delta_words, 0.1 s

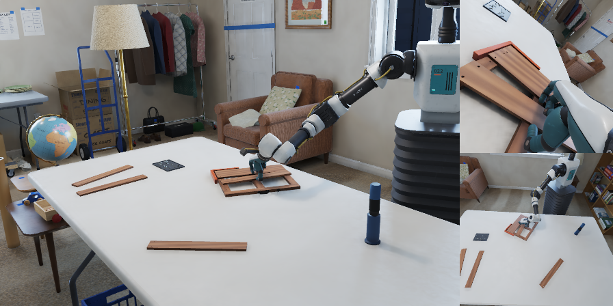R 82 675 1837, -4 99 12, -29 -13 95, 28, tips 16 17 107, 16 77 107, 6 43 71, -10 40 61, -21 39 55. Base. Camera 692, -1 29 96, 100 4 0

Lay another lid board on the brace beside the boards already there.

R left 2 away 8 cw 2 open 1t500499500i499500500m500500503r499501502l500500502 B500500500
